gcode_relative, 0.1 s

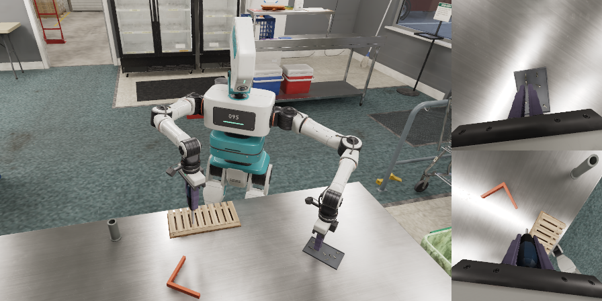R 563 -46 217, 0 0 -100, -64 -76 0, 30. L 465 462 39, 0 0 -100, -94 35 0, 9. Base. Camera 1360 302 1035, -80 -22 -55, -28 96 3

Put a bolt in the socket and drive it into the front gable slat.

T1 G91 G1 X0.0 Y0.0 Z0.0 A0.0 B0.0 C0.0 S0.0
T2 G91 G1 X-0.3 Y-0.2 Z-1.9 A0.0 B0.0 C0.0 S9.5
